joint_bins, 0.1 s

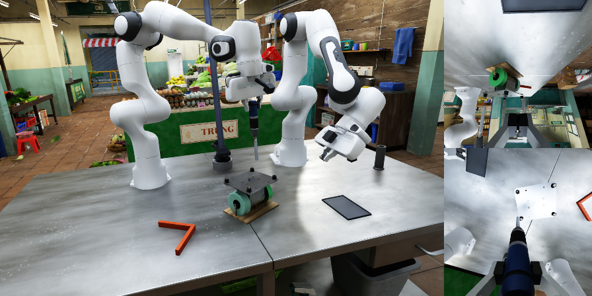R joints 19 -15 31 128 11 62 26, 363 33 368, 1 7 -100, 31 -95 -6, 31. L joints -15 0 16 146 61 53 45, 490 251 189, 0 -69 -72, 100 0 0, 3. Camera 1300 -319 541, -92 23 -31, 25 97 -5

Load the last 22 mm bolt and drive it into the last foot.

128 131 124 128 138 118 118 0 128 128 128 128 128 128 128 0
